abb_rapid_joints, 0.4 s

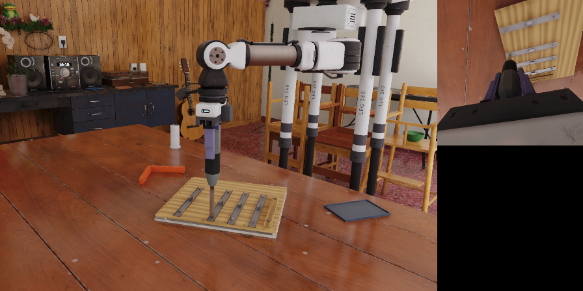R joints -40 92 91 75 -92 -90 33, 855 34 194, 0 1 -100, -92 -39 -1, 34. Torso joints 683. Base. Camera 1497 557 439, -76 -60 -27, -62 78 2
MoveAbsJ [-40.2,92.3,91.0,74.6,-91.8,-90.0,32.7], vmax, fine, tool0;
g_MoveTo 33.6;
Set_torso [683.2];
Set_base [0.0,0.0,0.0];

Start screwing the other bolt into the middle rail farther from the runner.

MoveAbsJ [-40.0,91.8,91.3,74.2,-91.6,-89.8,32.9], vmax, fine, tool0;
g_MoveTo 0.0;
